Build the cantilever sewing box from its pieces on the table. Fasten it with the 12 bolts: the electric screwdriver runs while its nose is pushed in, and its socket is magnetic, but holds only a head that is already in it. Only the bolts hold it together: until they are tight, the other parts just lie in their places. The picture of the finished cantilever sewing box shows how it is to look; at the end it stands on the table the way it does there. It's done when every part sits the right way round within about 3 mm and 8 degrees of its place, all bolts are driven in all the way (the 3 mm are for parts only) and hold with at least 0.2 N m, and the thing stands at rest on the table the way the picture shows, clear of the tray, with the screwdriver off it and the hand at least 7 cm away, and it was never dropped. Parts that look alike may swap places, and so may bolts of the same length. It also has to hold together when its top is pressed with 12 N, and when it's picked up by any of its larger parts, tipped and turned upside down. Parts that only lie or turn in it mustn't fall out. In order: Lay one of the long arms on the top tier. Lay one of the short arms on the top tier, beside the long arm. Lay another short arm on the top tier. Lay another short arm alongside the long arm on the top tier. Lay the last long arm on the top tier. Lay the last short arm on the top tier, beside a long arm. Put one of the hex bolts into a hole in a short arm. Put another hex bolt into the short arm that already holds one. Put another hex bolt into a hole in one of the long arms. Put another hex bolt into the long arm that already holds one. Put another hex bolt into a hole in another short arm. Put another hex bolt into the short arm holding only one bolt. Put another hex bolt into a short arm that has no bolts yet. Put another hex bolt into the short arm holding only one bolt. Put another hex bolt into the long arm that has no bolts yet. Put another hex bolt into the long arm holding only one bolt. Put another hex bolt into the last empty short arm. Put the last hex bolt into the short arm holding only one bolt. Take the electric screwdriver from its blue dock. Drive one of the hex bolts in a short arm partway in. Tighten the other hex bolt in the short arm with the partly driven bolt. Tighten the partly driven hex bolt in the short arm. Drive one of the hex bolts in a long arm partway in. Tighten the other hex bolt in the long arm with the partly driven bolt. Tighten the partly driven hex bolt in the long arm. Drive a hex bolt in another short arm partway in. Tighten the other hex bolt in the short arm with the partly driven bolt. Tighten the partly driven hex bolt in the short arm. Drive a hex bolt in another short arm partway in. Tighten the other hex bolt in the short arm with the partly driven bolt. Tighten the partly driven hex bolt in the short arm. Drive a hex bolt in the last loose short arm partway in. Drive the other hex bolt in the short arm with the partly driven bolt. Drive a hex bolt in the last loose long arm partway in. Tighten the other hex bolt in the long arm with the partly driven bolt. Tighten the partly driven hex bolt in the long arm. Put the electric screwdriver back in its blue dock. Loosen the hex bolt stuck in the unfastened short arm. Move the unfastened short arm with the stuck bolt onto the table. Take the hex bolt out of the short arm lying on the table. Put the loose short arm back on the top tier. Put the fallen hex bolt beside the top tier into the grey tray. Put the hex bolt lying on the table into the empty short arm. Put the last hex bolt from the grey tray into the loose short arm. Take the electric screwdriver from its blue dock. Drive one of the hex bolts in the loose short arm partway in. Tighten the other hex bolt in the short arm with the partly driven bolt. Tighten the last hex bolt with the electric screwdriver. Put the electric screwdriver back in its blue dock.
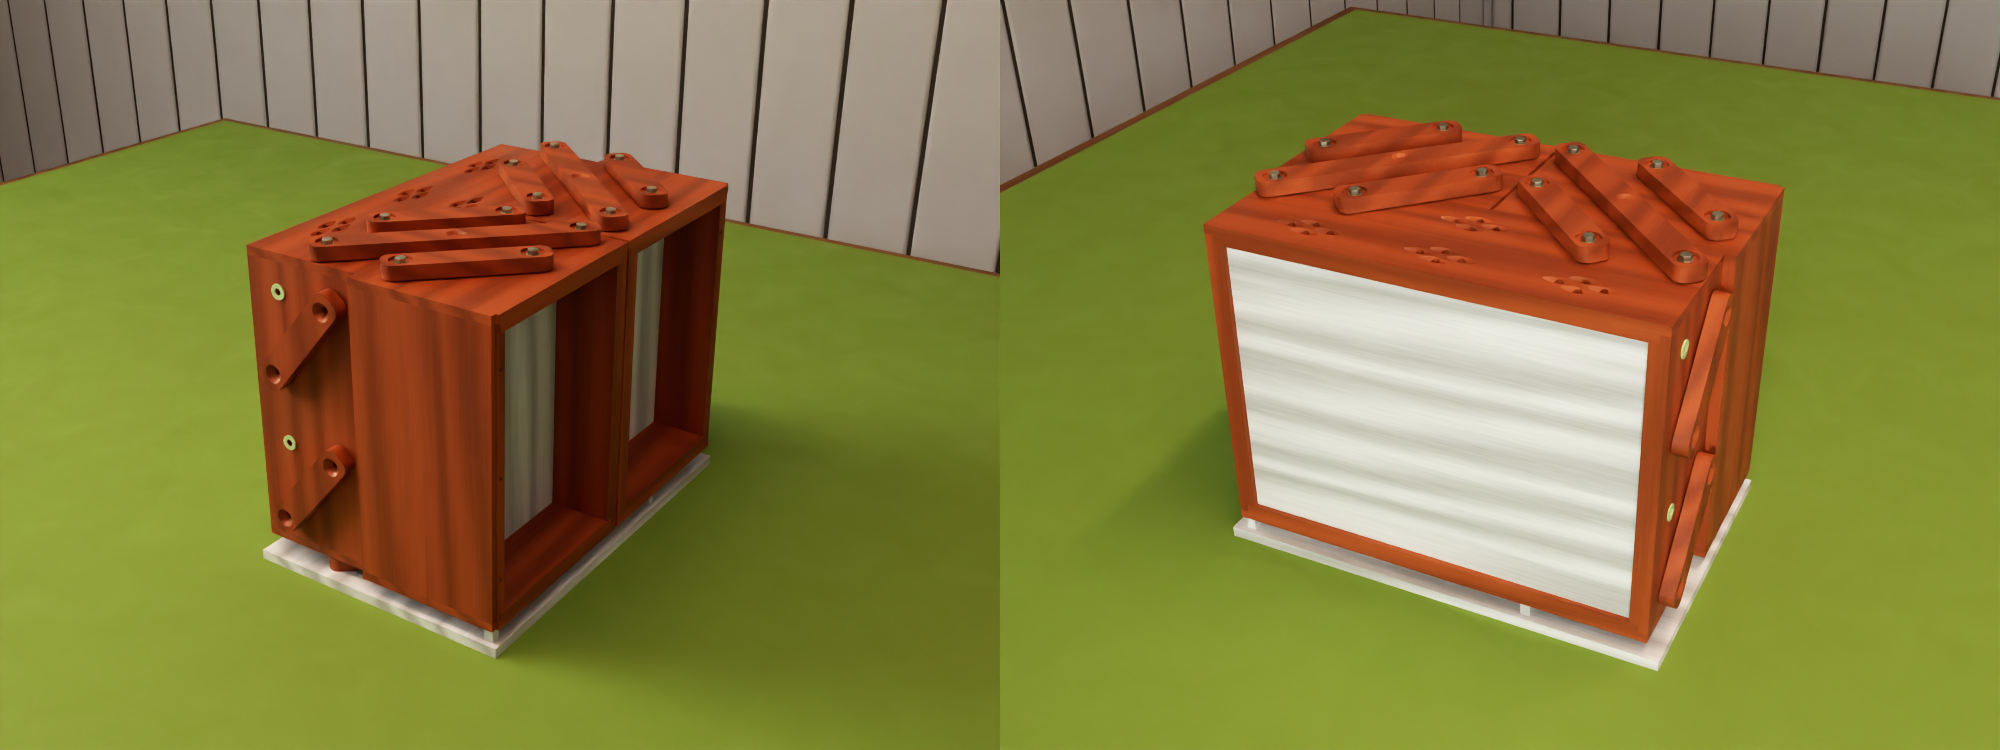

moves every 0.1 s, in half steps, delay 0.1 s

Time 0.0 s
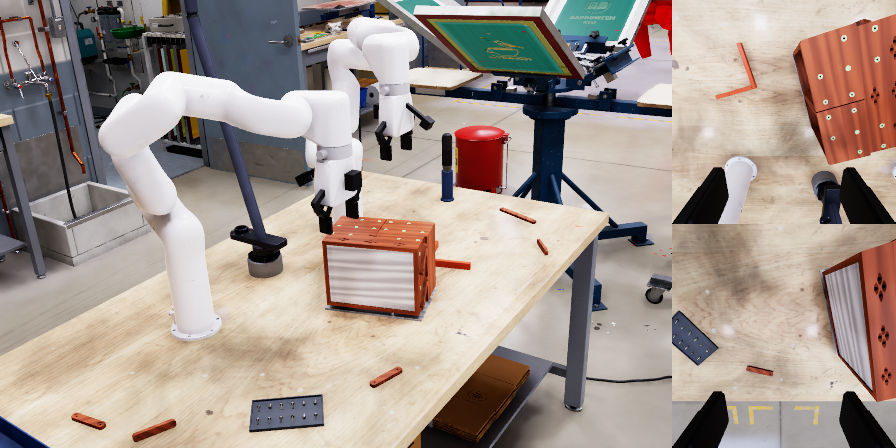C523 R490653607500600501559499581089e384589616 L527640687500600500440500420089e503591790

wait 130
R500500500500500500460
R497502494500506500460
R492506485500514500460
R485510473500526500460
R480512464500534500460
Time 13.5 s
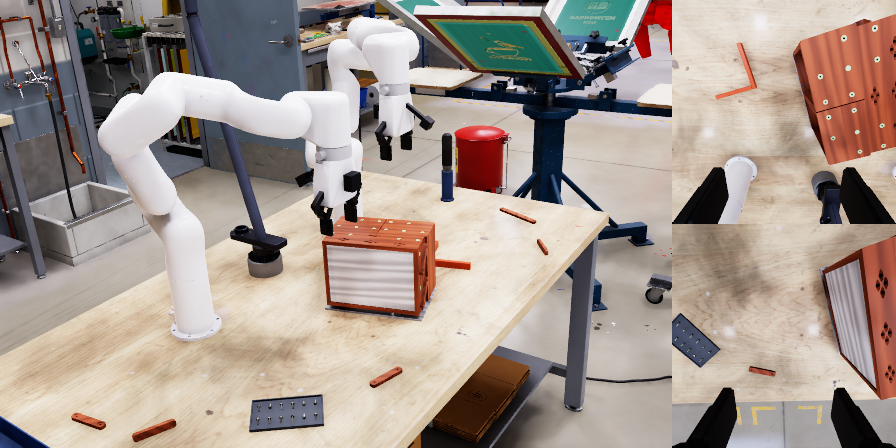C523 R490654606500600501562499578073e383589616 L527640687500600500440500420089e503591790

R478512460500538500466
R478512460500540500500
R476514460500540500500
R478516460500540500500
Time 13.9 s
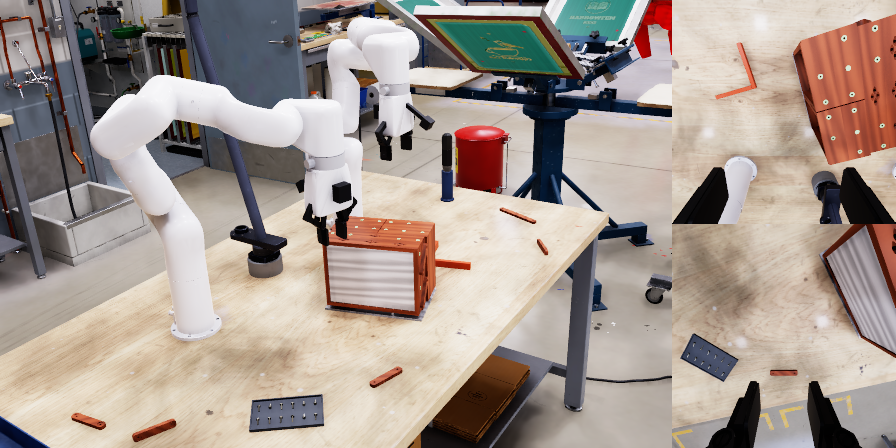C523 R486656598500600501581499559036e380589616 L527640687500600500440500420089e503591790

R478516458500540500500
R476516460500540500500
R476514462500540500500
R478514460500540500500
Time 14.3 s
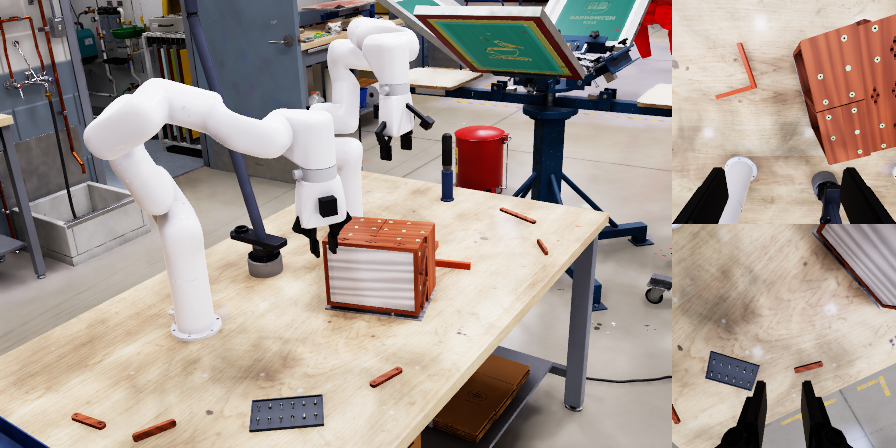C523 R481659590500600501594499535030e378590618 L527640687500600500440500420089e503591790

R478516462500538500500
R478516460498540500500
R478514460498540500500
R478516460500540500500
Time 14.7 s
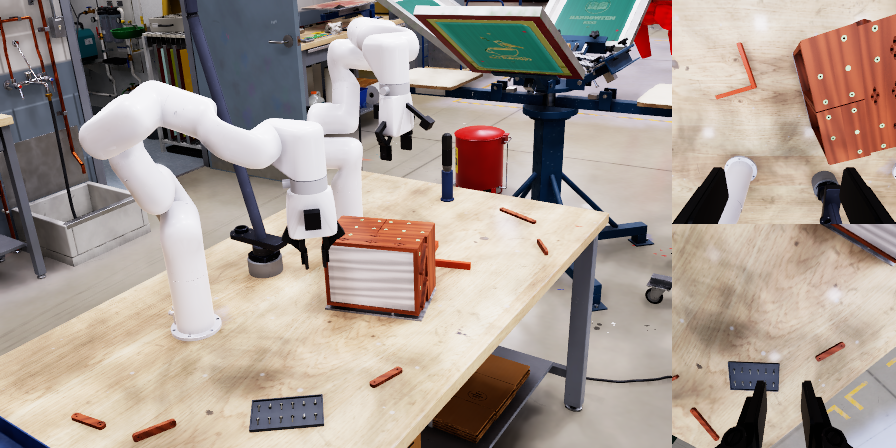C523 R477662582501600501600499507030e377590619 L527640687500600500440500420089e503591790

R478516458500540500500
R476514458500540500500
R478512462500538500500
R478514458500540500500
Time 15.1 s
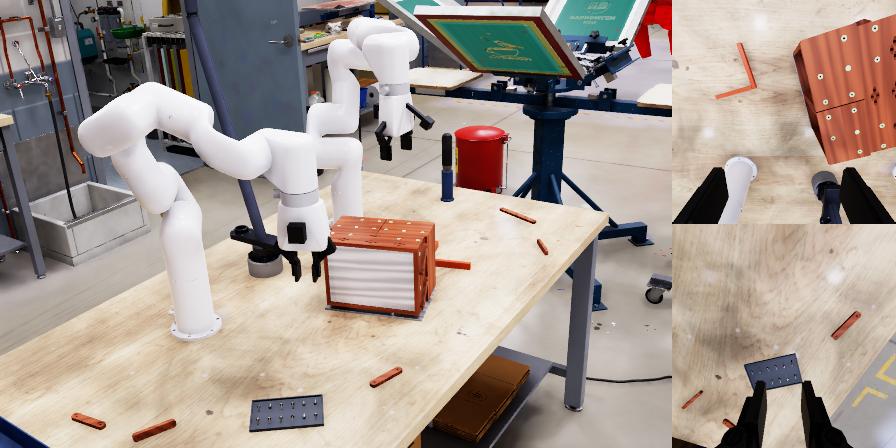C523 R472665573501600500598499478030e377589621 L527640687500600500440500420089e503591790

R478516460500540500500
R476516458500540500500
R478514458500540500500
R478514460500540500500e508498499
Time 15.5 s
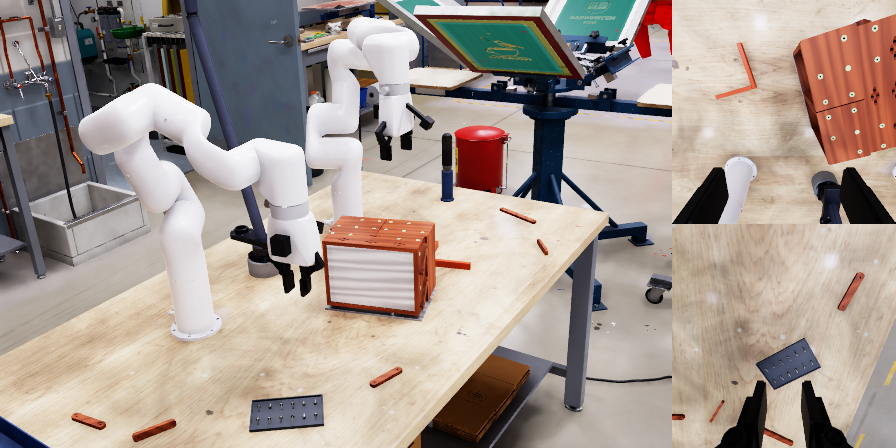C523 R467668565501600500587499451030e379589622 L527640687500600500440500420089e503591790

R478514458498540500500
R478516458498540500500
R480518462500538500500
R476520458500540500500
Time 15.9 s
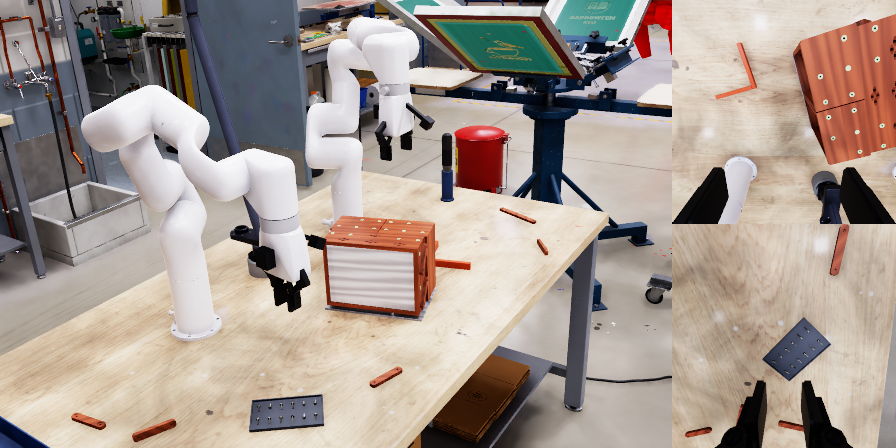C523 R463672556500600500570500429030e381588622 L527640687500600500440500420089e503591790

R476520458500540500500
R480522462500540500500
R478522458498540500500
R478524460498540500500
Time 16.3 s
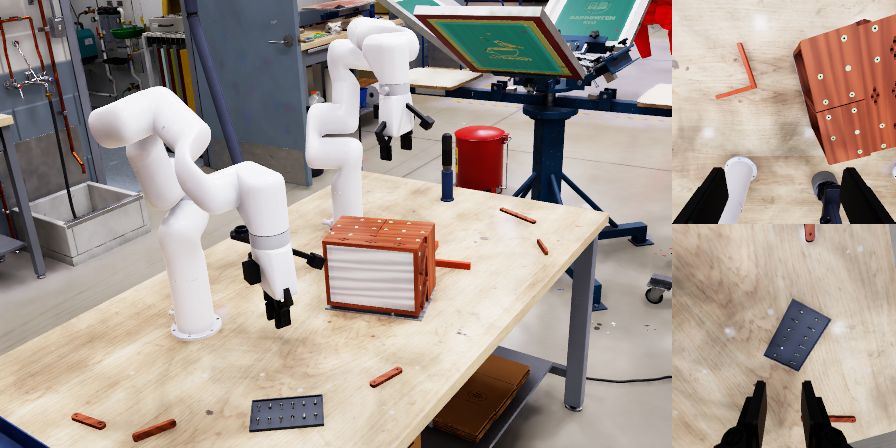C523 R458676548500600500547500412030e386587623 L527640687500600500440500420089e503591790

R476524458498540498500
R478524458500540498500
R478526460500540500500
R478526460500538500500
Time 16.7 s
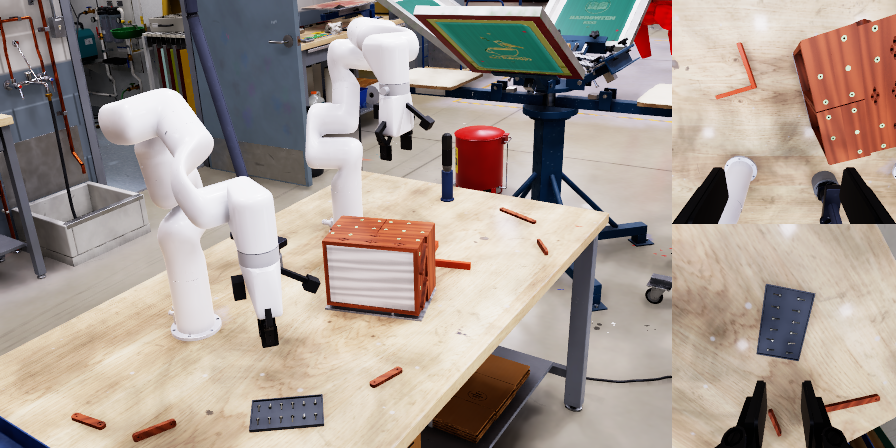C523 R453681539500600500520499402030e393587622 L527639687500600500440500420089e503591790

R476528460500538500500
R478530460500540500500
R480530460498540500500
R476532458498540500500
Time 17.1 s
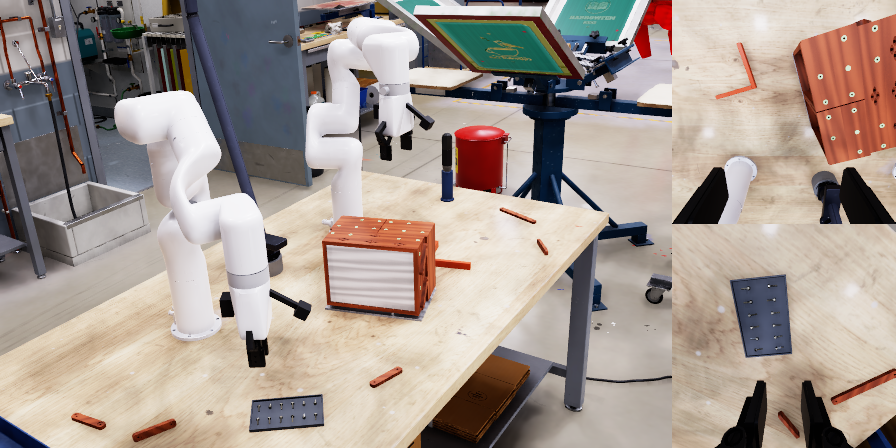C523 R449686531500600500493500400030e403588620 L527640687500600500440500420089e503591790

R476532458498540500500
R478534460500540500500
R478536458500540498500
R478538460500538498500e556524475
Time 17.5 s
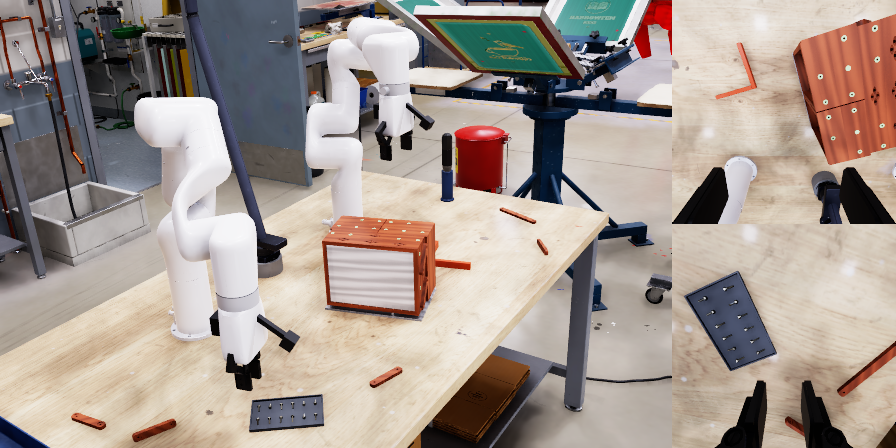C523 R444693523499600499464499407030e414590616 L527640687500600500440500420089e503591790

R478538460498538500500
R478538460498540500500
R476540458500542500500
R478544462500540500500
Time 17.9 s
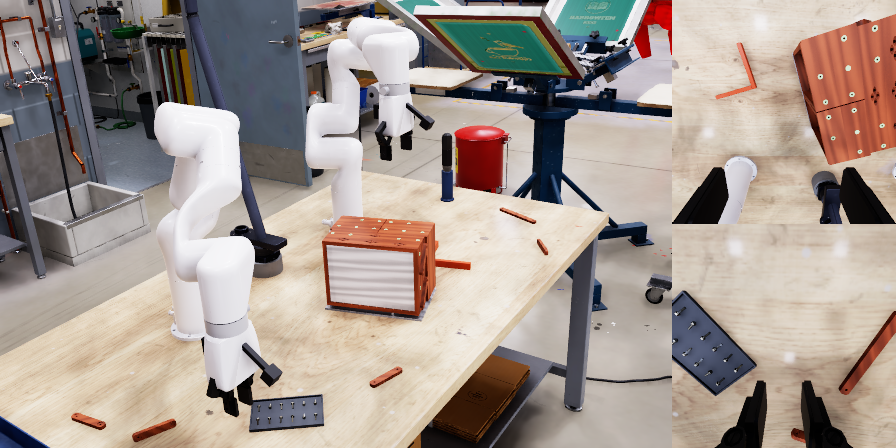C523 R439701514500600499439499420030e425596610 L527640687500600500440500420089e503591790

R478544462500538500500
R476544460498538500500
R483538466498532500500
R486530477498524500500
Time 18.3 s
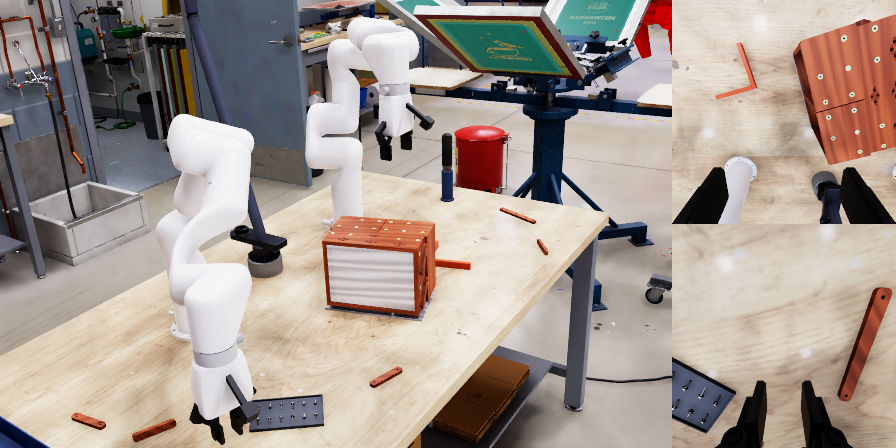C523 R435709506499600500420499440030e432603602 L527640687500600500440500420089e503591790

R491516487498514498500
hold
hold
R500500500500500500500
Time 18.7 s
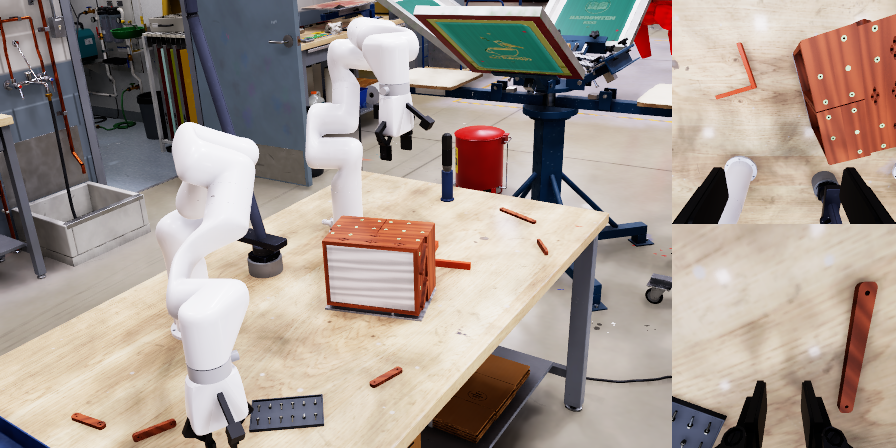C523 R433714503500600499413499450030e434606599 L527640687500600500440500420089e503591790

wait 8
R496500498
R477500494
R451504489
R422512483
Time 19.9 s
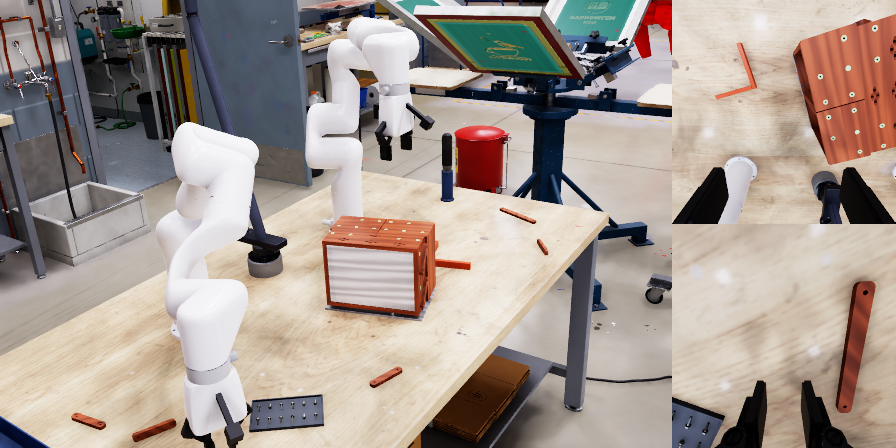C523 R431714503500600499413499450030e433606598 L527640687500600500440500420089e503591790

R412522482
R426534485
R453542490500500500500
R480540498
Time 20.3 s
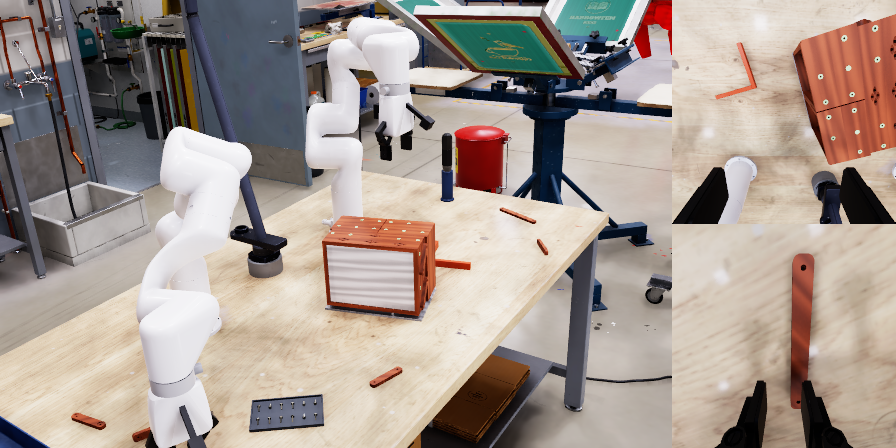C523 R415718499500600499413499451030e430608592 L527640687500600500440500420089e503591790

R492526499500500500470
R500512498
hold
hold
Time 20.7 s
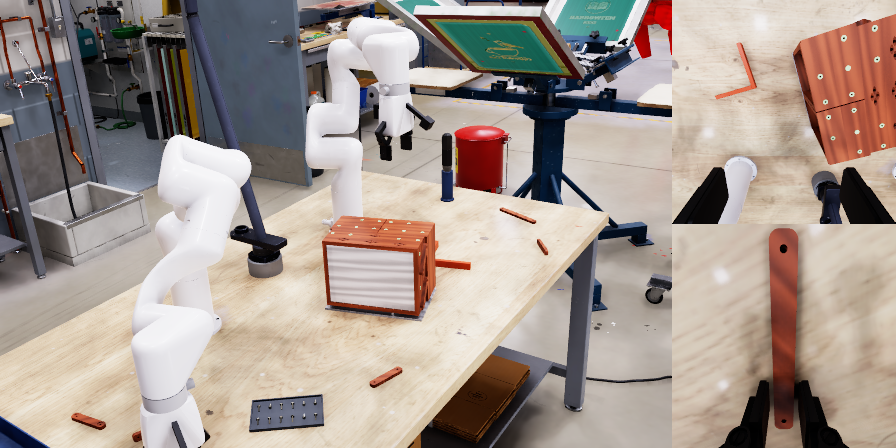C523 R413724499500600500413500450021e430611589 L527640687500600500440500420089e503591790

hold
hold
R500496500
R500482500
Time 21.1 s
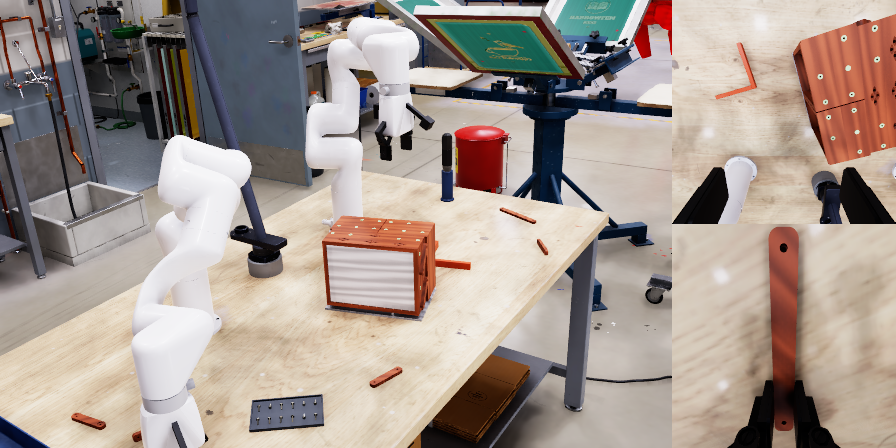C523 R413724499500600500413500450016e430611589 L527640687500600500440500420089e503591790

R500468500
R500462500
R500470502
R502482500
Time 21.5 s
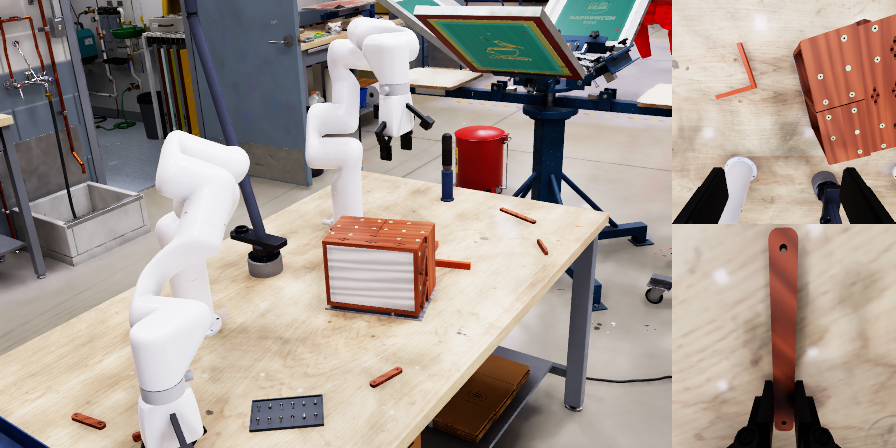C523 R413719499500600500413500450017e429608591 L527640687500600500440500420089e503591790

hold
hold
hold
Re449476495
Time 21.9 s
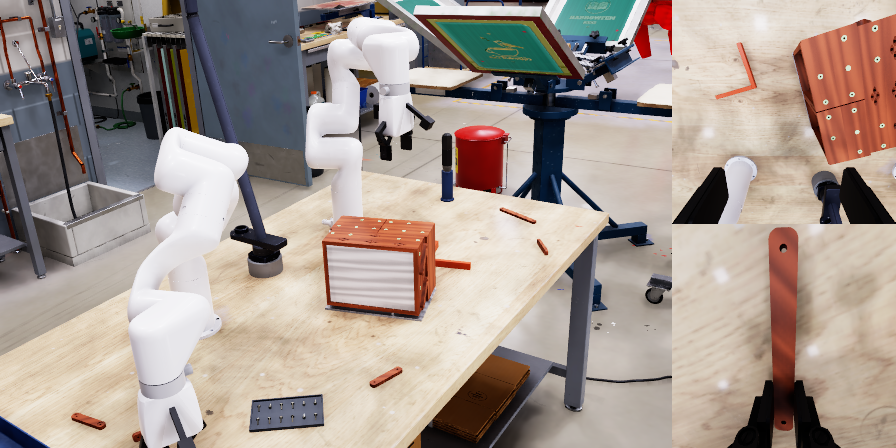C523 R413717499500600500413500450016e428607592 L527640687500600500440500420089e503591790

hold
hold
R508500501
hold
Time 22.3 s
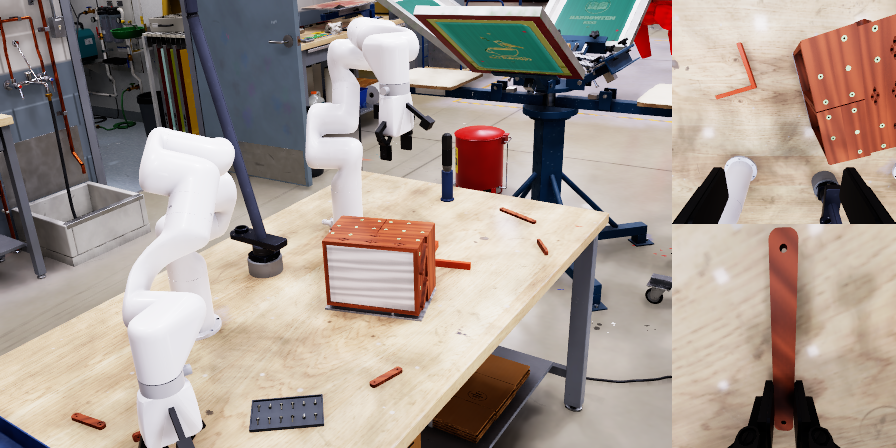C523 R413717499500600500413500450016e422604591 L527640687500600500440500420089e503591790

hold
hold
hold
hold
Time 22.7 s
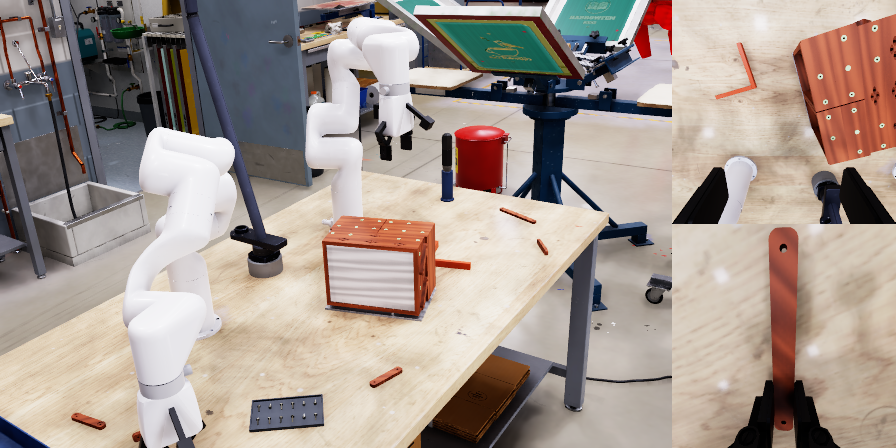C523 R413717499500600500413500450016e422604591 L527640687500600500440500420089e503591790

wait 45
R506498503 L500500500502498500460
R521490514497494494500 L500500498506490501460
R543478528497486486500 L499500494510482503460
R560468540494478480500 L499500492514474503460
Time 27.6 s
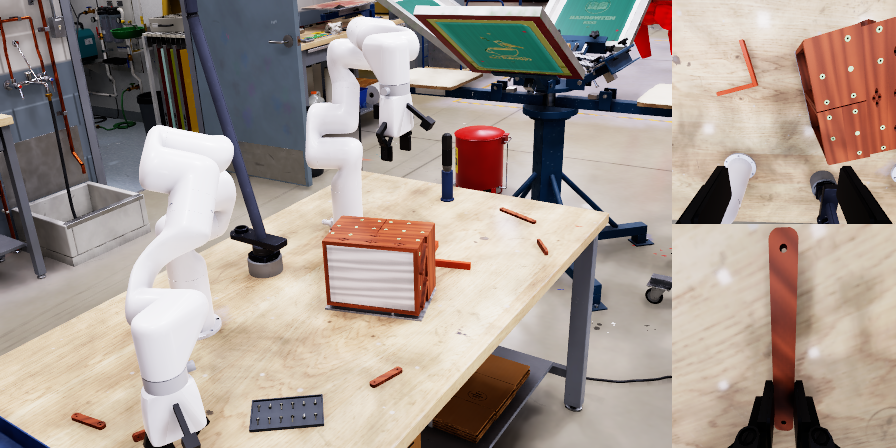C523 R416715501502600499415501448016e422603592 L527640687499600503444502417081e502591788

R577464551496472474500 L501500490516468504460
R584462556497472472500 L499502488519466506463
R580460559499472472500 L501502488519464508500
R580460557501472472500 L499500488519464510500
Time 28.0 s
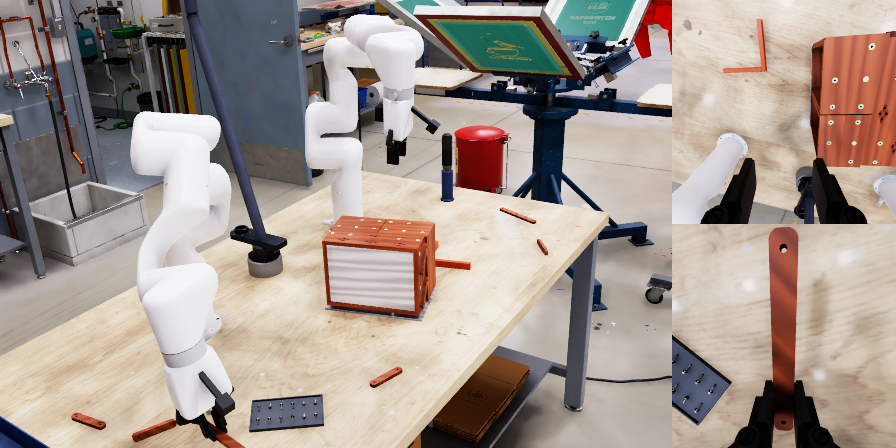C523 R431708511520598498427513433016e415595602 L527640685494599514463511408044e500588778

R580460559503470472500 L501500490517464510500
R580458559503470472500 L499502488517464512500
R576458561505472473500 L499500488515464513500
R576458563507472471500 L499502488515464515500
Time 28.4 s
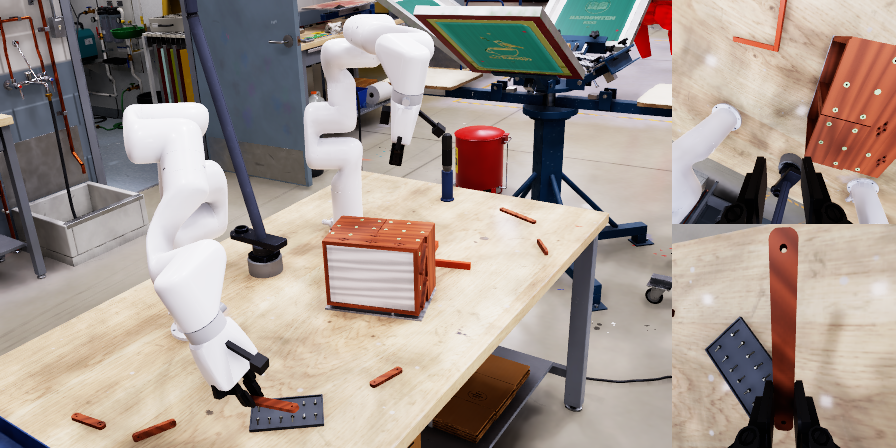C523 R447700523538592505447527420016e408591609 L527640682481596523487521403030e499587767

R576458563507470473500 L497500488513466515500
R576458563509470473500 L501502488514464517500
R576456563509470473500 L499500486512464517500
R570456564511472473500 L499500488512464517500
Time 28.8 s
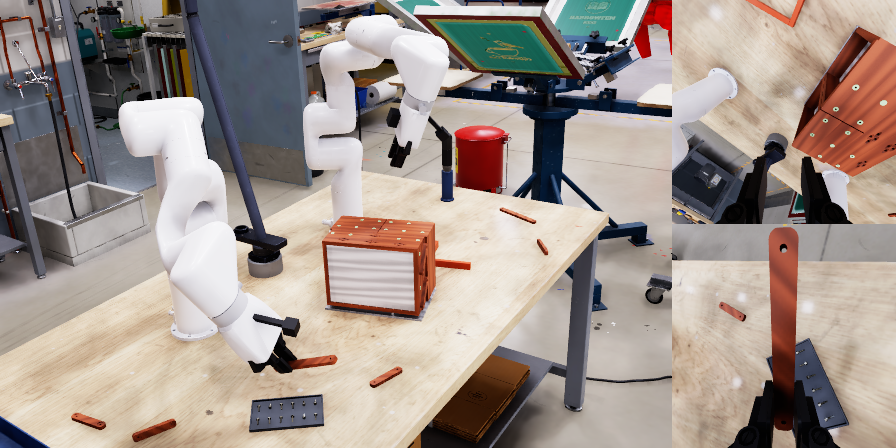C523 R463691536552583519470539413016e405589614 L527640679465590525508530405030e499587757

R571456570514470475500 L499500488512464517500
R567458570516472476500 L499498486510466519500
R567458574516472476500 L499502486508464519500
R565458574518472476500 L499500486506464520500
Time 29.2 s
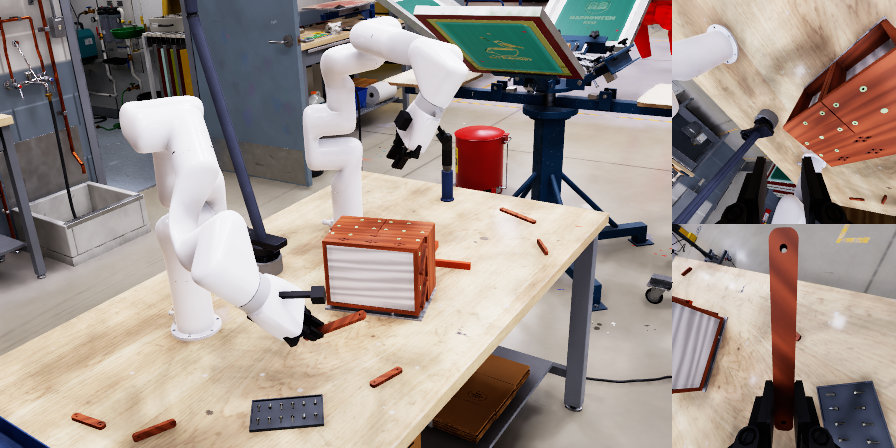C523 R477682550560571537496550413016e405589615 L527640677449583521527540412030e500588750

R561458574518470476500 L499500486504464520500
R562460576520470478500 L498502484504464522500
R560460579520470480500 L498500484502464520500
R556460583522470480500 L501500486502464520500
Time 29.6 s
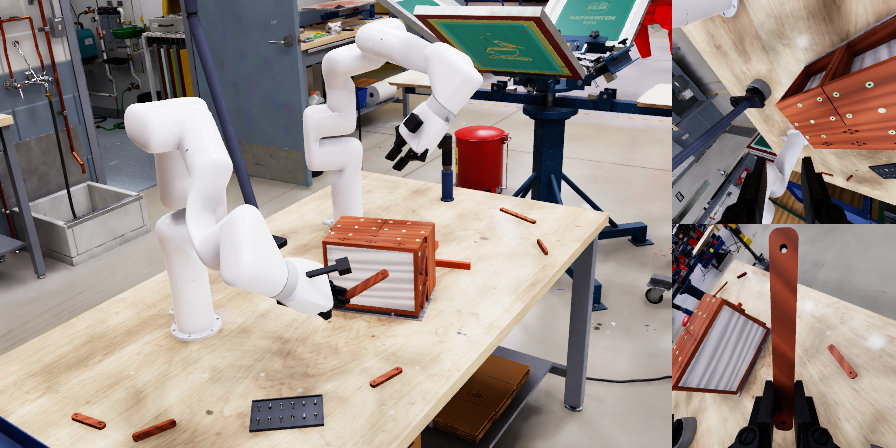C523 R490674566560555558521559422016e408590614 L527640673434574509542547423030e502589748

R552458583522472482500 L498498484500464520500
R548458584523472484500 L500500482498464520500
R549456590525470484500 L502500480496464520500
R547458594525470484500 L500498480496464520500
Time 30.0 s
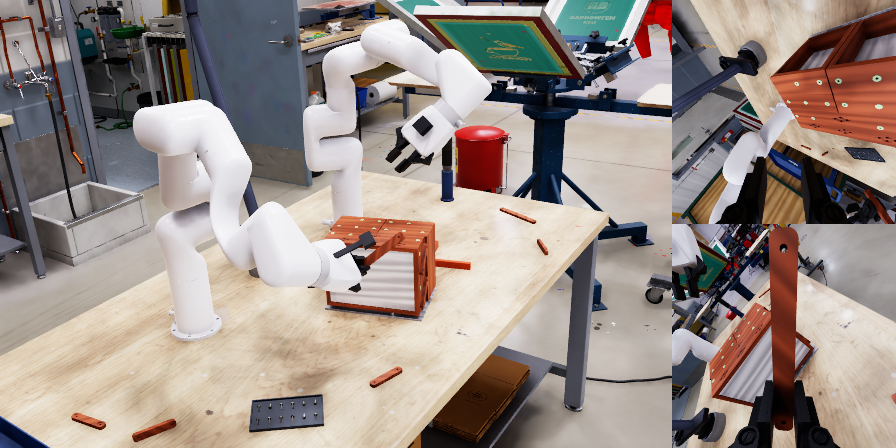C523 R501665583552538576543565438016e413591612 L527640670424564491553554435030e503588751

R543458594525472486500 L500500480494464521500
R543456596525472488500 L502498480492462521500
R543458596525472490500 L502500478492462519500
R544460598525474492500 L500500476492464517500
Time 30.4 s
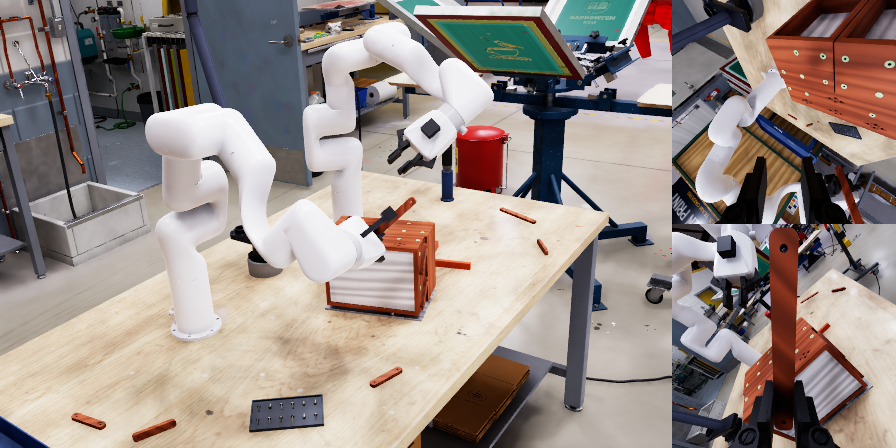C523 R510656603538519590560569460016e418593610 L527639666420552469560560447030e502587757

R541464596525476494500e538516502 L500500474490464517500
R539470595522478494500 L501500474488464517500
R532478581516484494500 L501500474488464517500e495502557
R522486558510492497500 L499500472487464515500
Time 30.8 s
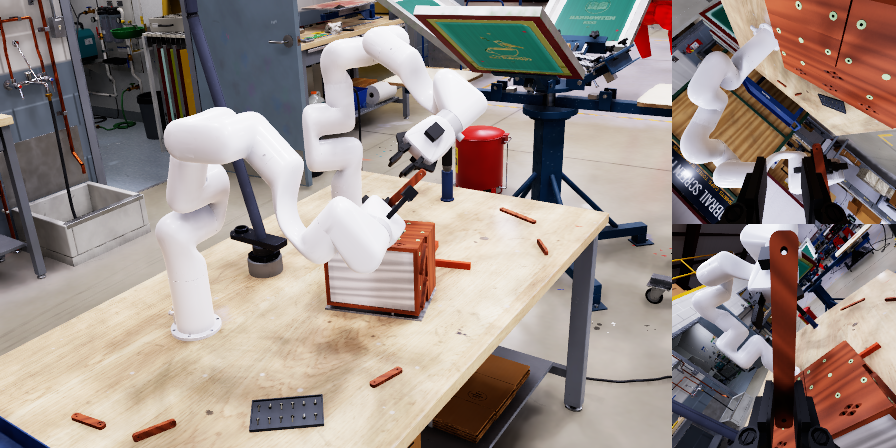C523 R518649623522503597569571482016e426596610 L528640661425539447564565459030e501587766

R512494537 L503498470485462513500
R504500516 L501500468485462511500
R500500504 L501500468483462512500
L501500466483464512500
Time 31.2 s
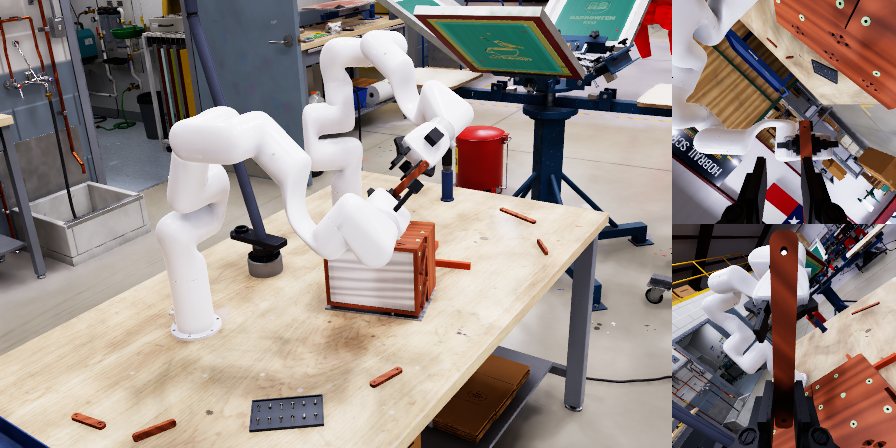C523 R521648629520500598569571486016e427597611 L529639655438526426566568469030e500587775

L503502464483464510500
L502500462481464508500
L502502462481462508500
L502500458480462506500
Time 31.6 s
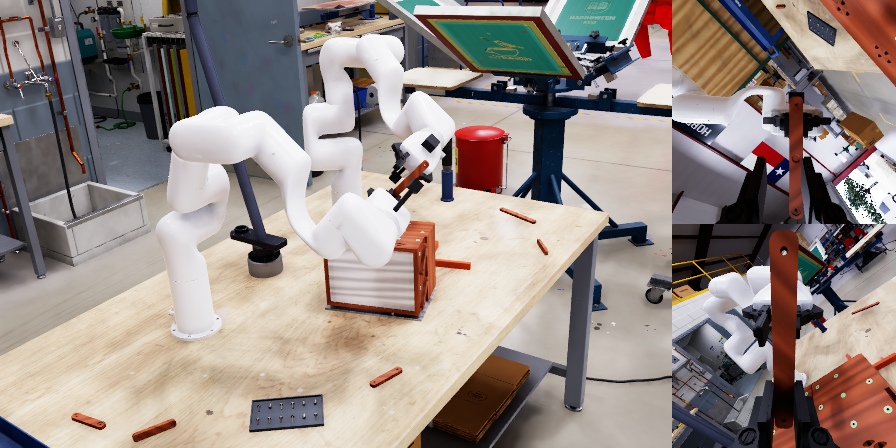C523 R521648629520500598569571485016e427597612 L529640647457512410568570477030e499588780

L500502458482466506500
L503502466486474503500
L502500476490482501500
L501500488496490500500
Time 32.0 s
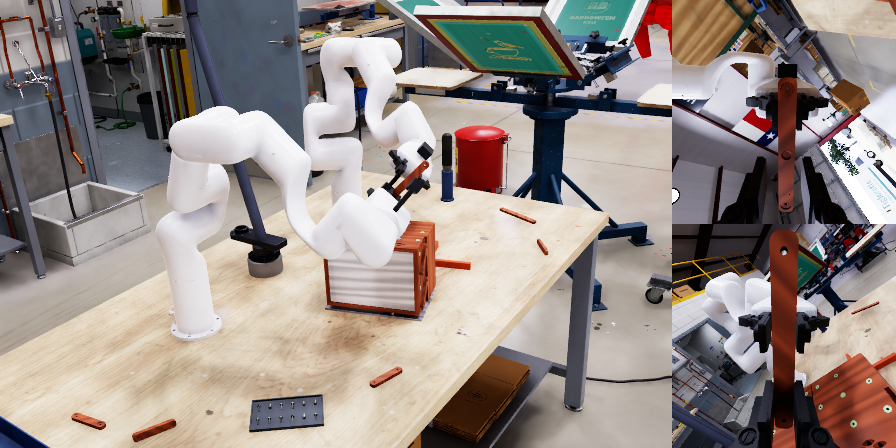C523 R521648629520500598569571485016e427597612 L530640640477500403569571484030e499588778

hold
hold
hold
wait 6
L498500496
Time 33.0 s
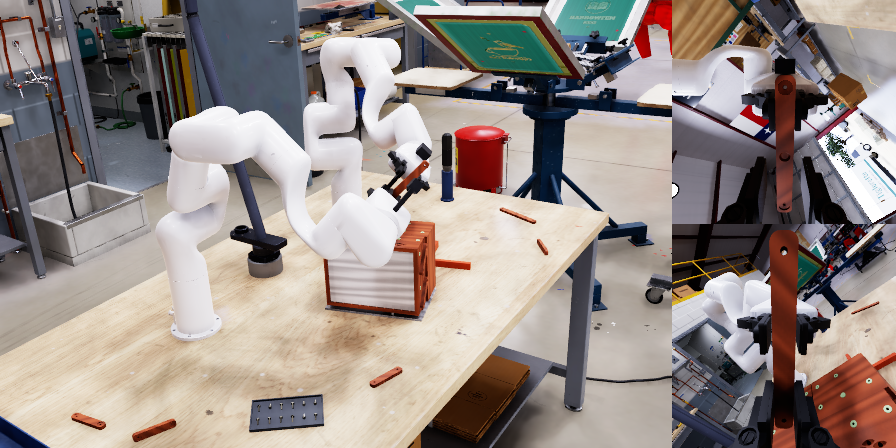C523 R521648629520500598569571485016e427597612 L530640639480499402569571485030e499588777

L495500488
L494502482
L494502480
L496502482
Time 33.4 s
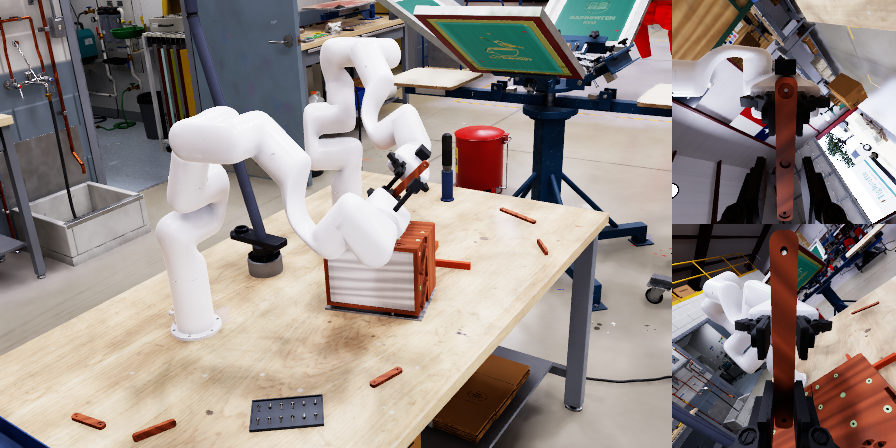C523 R521648629520500598569571485016e427597612 L530640637480499402569571485030e499587775

L494500484
L497500488500498500470
hold
hold
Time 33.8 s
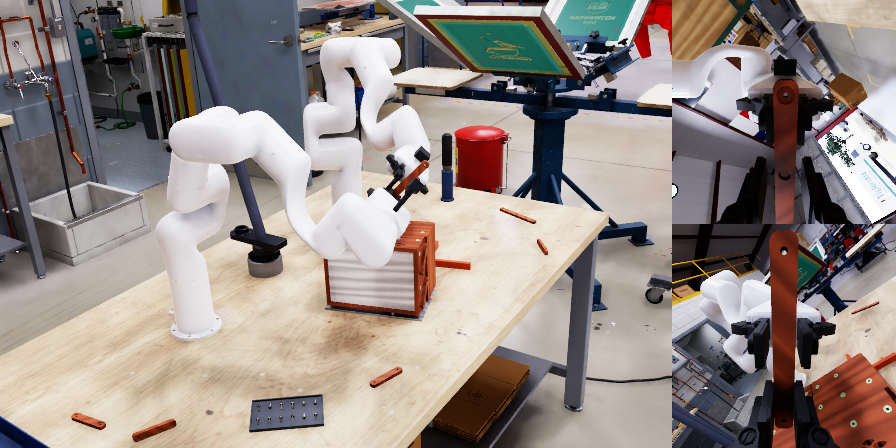C523 R521648629520500598569571485016e427597612 L528640634480499402569571485029e499587772

hold
hold
hold
hold
